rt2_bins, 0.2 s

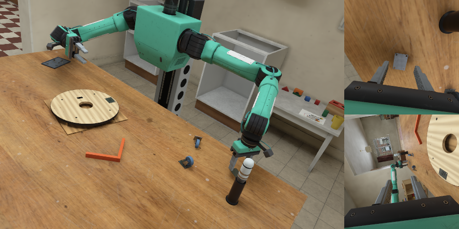R 566 -41 231, 0 99 -16, -1 -16 -99, 45. L 397 772 48, 0 0 -100, 89 -45 0, 60. Base. Camera 1305 999 752, -71 -47 -52, -63 75 19

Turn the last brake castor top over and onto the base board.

0 128 128 128 128 128 128 152 128 128 127 128 128 128 115 128 128 128
